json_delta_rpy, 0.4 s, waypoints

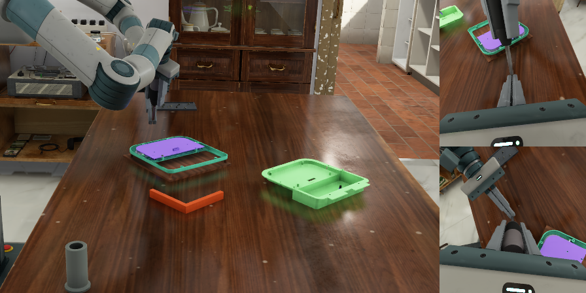R 465 27 138, -8 49 -87, 79 -49 -36, 35. L 454 91 47, 11 -72 -68, -99 -16 0, 2. Base. Camera 567 -1876 654, 5 94 -33, 100 -4 4

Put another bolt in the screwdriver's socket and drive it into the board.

{"right": {"position": {"x": -0.3, "y": -0.4, "z": 1.4}, "grip": 0.20}, "left": {"position": {"x": 0.6, "y": 1.2, "z": 2.6}, "rotation": {"roll": 0.2, "pitch": 0.2, "yaw": -0.3}, "grip": 0.00}, "base": {"forward": 0.1, "left": -0.1, "turn_left": 0.0}}
